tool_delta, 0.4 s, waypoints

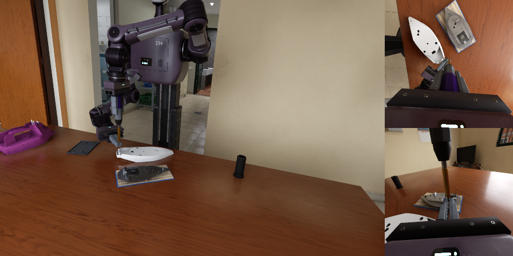R -291 393 862, 62 20 -76, -78 0 -63, 3. L -284 241 854, 0 100 0, -28 0 -96, 29. Base. Camera 493, 3 32 95, 100 -8 0

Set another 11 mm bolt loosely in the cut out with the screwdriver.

R500500500500501500503 L500500506500500500471 B500500500
